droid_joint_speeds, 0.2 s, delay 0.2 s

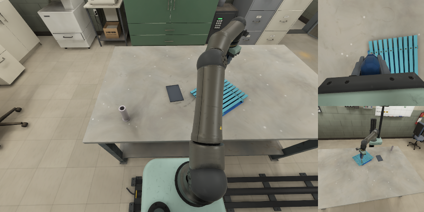R joints 2 59 -51 50 36 72 24, 702 -300 182, 13 -22 -97, -87 -49 0, 33. Torso joints 432. Base. Camera 5 149 673, 57 -1 -82, -2 -100 0

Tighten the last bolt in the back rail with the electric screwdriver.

[-0.01, 0.00, 0.00, 0.02, 0.00, -0.02, 0.00, 0.79, 0.000, 0.000, 0.000, 0.00]
